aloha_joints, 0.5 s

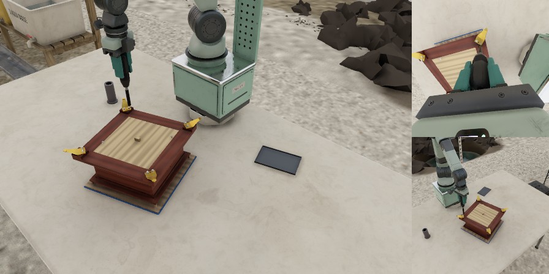R joints 31 10 25 127 -6 45 -106, 345 -76 1067, 0 0 -100, -97 -25 0, 32. Camera 862 762 1583, -56 -52 -64, -68 73 0
[0.537, 0.173, 0.442, 2.210, -0.104, 0.777, -1.856, 0.34]

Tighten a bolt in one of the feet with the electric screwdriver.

[0.544, 0.198, 0.430, 2.221, -0.121, 0.742, -1.861, 0.00]
